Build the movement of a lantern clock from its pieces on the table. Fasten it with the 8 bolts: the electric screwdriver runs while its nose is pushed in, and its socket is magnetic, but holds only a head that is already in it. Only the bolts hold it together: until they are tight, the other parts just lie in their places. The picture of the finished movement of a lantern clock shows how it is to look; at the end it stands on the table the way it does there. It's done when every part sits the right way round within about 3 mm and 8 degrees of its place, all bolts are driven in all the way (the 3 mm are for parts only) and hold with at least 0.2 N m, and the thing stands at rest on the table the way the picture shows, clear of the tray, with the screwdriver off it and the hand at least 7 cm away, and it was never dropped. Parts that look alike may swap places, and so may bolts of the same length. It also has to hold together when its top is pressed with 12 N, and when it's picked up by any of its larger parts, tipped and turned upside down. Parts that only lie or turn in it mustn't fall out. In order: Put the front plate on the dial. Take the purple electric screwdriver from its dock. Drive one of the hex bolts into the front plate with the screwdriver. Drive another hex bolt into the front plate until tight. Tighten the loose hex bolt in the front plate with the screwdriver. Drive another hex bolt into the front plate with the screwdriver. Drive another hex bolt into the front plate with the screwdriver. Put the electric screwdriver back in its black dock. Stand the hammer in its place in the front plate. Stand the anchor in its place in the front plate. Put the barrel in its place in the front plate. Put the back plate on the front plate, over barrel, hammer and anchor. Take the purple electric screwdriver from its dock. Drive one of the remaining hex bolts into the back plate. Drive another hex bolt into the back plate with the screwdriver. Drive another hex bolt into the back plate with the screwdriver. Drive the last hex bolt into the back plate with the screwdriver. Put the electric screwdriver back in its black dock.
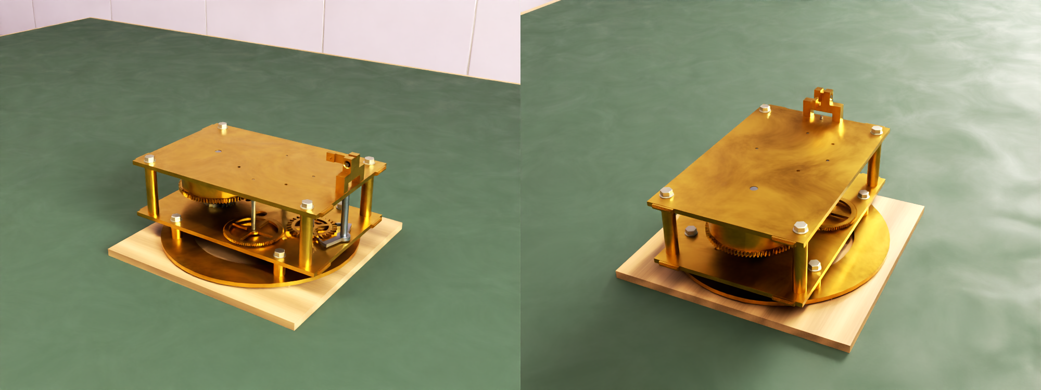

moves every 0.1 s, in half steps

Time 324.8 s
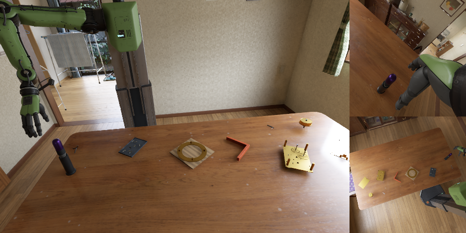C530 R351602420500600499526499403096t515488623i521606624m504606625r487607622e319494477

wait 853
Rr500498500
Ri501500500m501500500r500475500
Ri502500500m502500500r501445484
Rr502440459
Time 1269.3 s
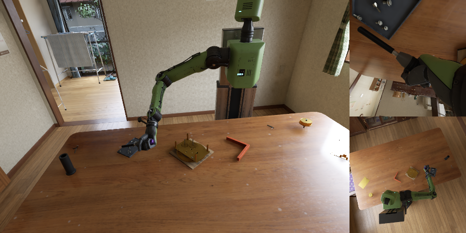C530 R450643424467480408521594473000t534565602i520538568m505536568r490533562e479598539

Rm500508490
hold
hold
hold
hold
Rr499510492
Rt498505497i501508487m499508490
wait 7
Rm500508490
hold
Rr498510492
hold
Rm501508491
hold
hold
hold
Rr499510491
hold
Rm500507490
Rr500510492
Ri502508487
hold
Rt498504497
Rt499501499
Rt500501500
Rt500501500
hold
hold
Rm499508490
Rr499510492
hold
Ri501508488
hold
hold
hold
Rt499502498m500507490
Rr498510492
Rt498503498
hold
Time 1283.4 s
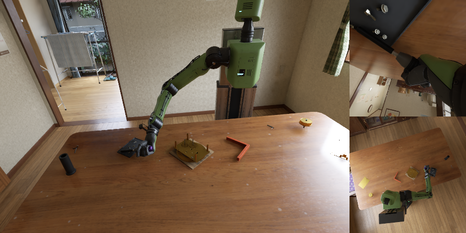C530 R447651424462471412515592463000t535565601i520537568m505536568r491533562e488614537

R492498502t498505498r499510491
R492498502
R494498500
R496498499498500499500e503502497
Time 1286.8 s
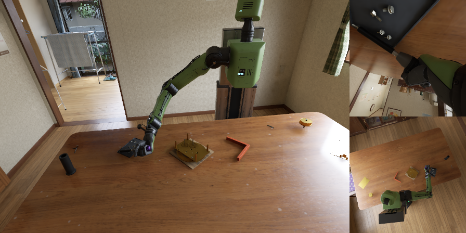C530 R444650424461470413516591462000t534565602i520538568m506536568r491533562e487613536

hold
hold
Rt498505496
Rm500508490
hold
hold
Rm501508490r499510492
hold
hold
hold
hold
hold
Rt499505497
hold
hold
Rr499510491
hold
hold
hold
hold
hold
hold
Rm500508490
hold
Rt498505496
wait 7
Rt499505498
R493502504500498500500
R489504505
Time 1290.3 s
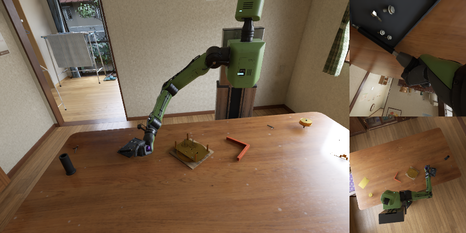C530 R444650424461470413515591462000t535565602i520538568m506536568r491533562e488614535

R489504505498498500500t499505497
hold
Rt499505496i502508488
hold
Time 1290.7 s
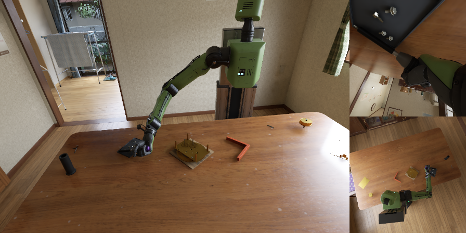C530 R443650424460470413515591461000t535565602i520538568m505536568r490533562e488614535

R503502503
R511502501502496500500
R511502501
hold
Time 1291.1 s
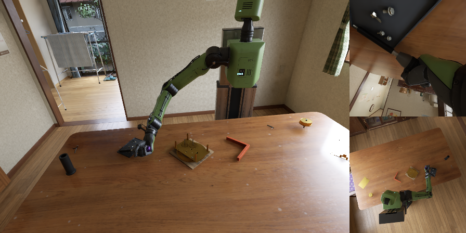C530 R444651424461470413514592463000t535565602i520538568m506536568r491533562e488614536

R500498502
R495498503
R494498501
hold
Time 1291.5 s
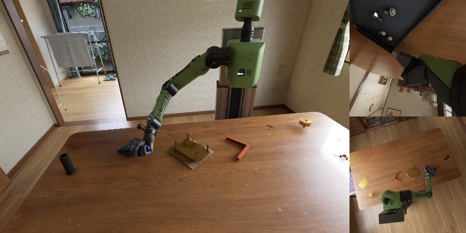C530 R444650424461470413515591462000t535565602i520538568m506536568r491533562e487613536

R498500500
hold
R500500502500498498500m499508490r500510491
hold
hold
Ri501508488
hold
Rm500508490
Rr499510491
hold
hold
hold
Rm501508490
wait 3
R498500500
hold
hold
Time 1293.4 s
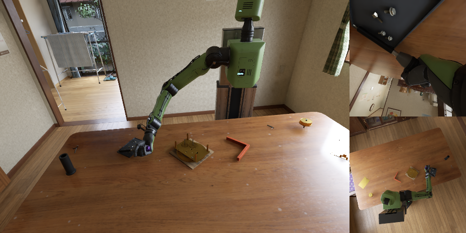C530 R444650424461470413515591462000t535565602i520538568m506536568r491533562e488614536

hold
hold
hold
Rm500508490
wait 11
Rm499508490
hold
hold
hold
hold
Rm500508490
hold
Rr499510492
hold
Rm501508490
hold
Rr499510491
hold
hold
hold
hold
hold
hold
hold
hold
hold
Rm500508490
hold
hold
hold
hold
Rt499504498
hold
hold
hold
R500500502
R502498501t499505497
R506494500501498498500
R509492502503498497500
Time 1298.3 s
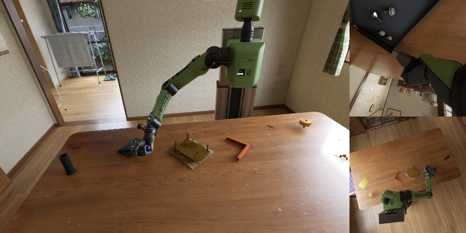C530 R444650424461471412516592463000t535565602i520538568m506536568r491533562e487613536

R511490501t499505496m499508490
R511486501503496497500i501508487
R512482499
R512476499506498499500
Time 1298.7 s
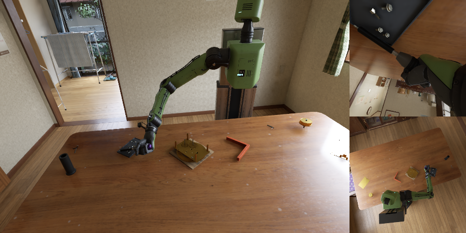C530 R446648424462474411518592465000t535566601i520538568m505536568r491533562e485610537

R515468500508498500500
R515470502508498500500m500508490
R511476501506498499500
R505486503504498499500
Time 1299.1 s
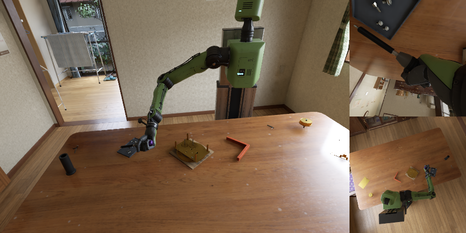C530 R449643424463478410519593470000t535566601i520538568m505536568r491533562e481602538

hold
hold
Rt499504498m501508490
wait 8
Rm500508490
hold
hold
hold
hold
hold
Rm499508490
hold
hold
hold
Rt498504497
hold
Rm500508490
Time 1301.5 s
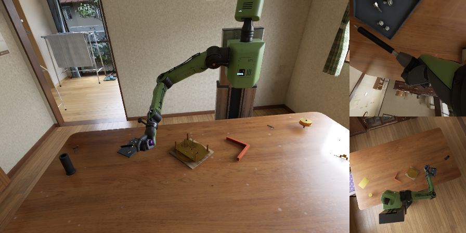C530 R448643424464478409519593470000t535565601i520538568m506536568r491533562e480601538

hold
hold
Rm501508490
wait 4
Rr500511492
hold
Rt499504498i502508488
hold
Rm500508490
Rr499510492
Rt499501499
hold
Rt499501500m499508490
hold
Rt499502499r498510492
Ri501508488
hold
Rt498503498
hold
hold
hold
Rt499503498m500508490
hold
Rt498504498r500510492
Rm501508490
hold
Ri501508487
